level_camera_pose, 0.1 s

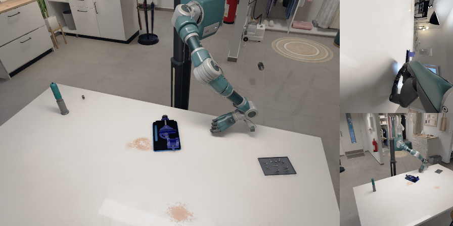R 240 882 868, -53 68 50, -69 -1 -73, 13, tips 17 27 107, 17 65 108, 6 45 63, -10 43 56, -22 42 51. Base. Camera 886, 0 66 75, 100 0 0
R560720467447568550431499427013t500500500i500500500m500500500r500500500l500500500 B500500500

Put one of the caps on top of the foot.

R561716466447568550431499427000t501504498i501493497
